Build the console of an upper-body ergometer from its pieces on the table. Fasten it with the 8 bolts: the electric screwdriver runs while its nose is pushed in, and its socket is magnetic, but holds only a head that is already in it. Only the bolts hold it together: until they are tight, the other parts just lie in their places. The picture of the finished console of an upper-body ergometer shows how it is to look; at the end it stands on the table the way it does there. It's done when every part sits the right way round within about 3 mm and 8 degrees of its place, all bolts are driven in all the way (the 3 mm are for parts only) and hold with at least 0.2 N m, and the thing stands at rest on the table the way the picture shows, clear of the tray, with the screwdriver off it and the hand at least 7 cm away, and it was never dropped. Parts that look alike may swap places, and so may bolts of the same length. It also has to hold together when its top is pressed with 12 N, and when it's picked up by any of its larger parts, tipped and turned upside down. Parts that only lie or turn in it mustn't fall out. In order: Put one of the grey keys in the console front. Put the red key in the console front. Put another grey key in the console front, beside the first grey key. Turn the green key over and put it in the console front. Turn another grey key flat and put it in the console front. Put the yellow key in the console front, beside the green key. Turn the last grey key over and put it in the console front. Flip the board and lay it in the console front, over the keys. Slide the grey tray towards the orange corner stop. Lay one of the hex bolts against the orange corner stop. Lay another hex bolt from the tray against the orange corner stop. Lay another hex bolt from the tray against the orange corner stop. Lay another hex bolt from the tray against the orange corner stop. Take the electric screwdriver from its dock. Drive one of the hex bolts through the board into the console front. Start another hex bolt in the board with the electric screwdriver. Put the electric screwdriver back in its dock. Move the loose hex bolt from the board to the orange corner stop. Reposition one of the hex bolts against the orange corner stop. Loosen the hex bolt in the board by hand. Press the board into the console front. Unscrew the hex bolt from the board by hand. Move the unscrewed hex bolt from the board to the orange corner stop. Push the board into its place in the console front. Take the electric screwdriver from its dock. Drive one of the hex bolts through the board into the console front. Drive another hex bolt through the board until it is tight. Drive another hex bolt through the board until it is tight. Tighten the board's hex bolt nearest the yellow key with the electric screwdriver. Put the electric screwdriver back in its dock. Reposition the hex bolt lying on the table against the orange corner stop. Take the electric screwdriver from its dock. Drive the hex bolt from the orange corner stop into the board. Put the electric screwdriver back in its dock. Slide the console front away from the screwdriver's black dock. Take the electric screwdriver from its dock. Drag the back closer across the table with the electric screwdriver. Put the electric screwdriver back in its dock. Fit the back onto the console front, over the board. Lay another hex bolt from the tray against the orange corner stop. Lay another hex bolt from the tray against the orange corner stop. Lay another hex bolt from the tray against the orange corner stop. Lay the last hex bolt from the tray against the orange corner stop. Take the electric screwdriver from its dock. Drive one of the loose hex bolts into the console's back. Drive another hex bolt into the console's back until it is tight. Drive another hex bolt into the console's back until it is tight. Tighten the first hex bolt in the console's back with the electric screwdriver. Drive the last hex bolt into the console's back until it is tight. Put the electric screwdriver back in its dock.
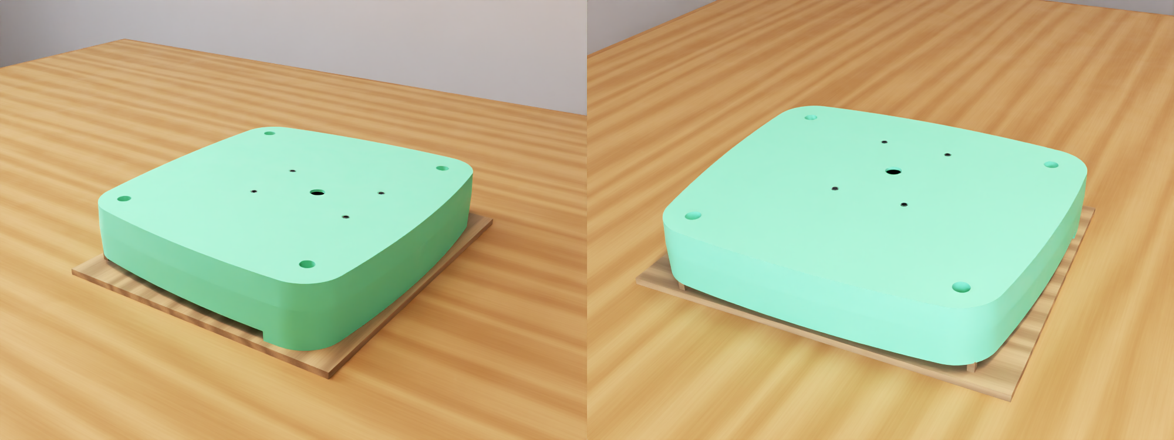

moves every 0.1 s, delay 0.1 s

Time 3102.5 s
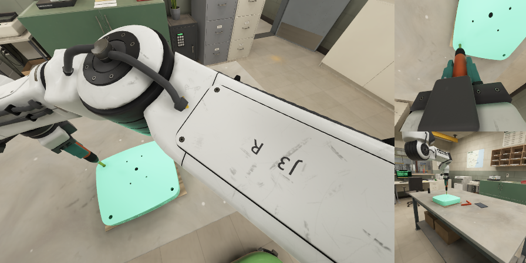C556 R409604300500600499577500437030e491525283 E480556

hold
hold
R500501500
R500499499
R500497499
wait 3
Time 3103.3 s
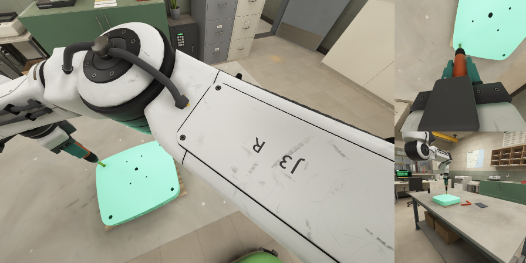C556 R409603300500600500577500437030e491525283 E480556

hold
hold
hold
hold
hold
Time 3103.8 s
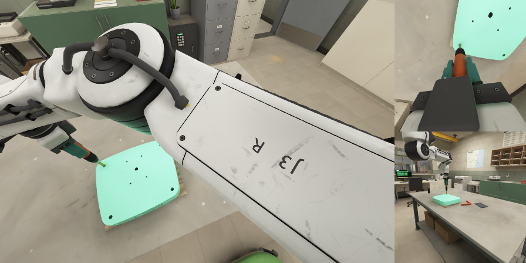C556 R409603299500600500577500437030e491525283 E480556

R501496500
R501494500
R501493500
R500493500
R500494500
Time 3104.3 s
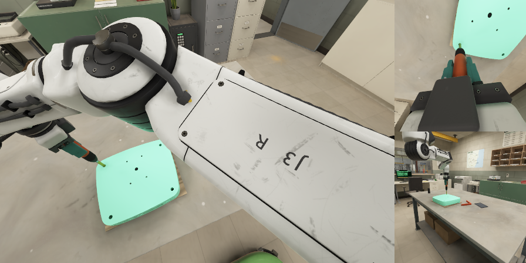C556 R409601299500600499577500437030e492524284 E480556

R501494500
R501496500
hold
hold
hold
hold
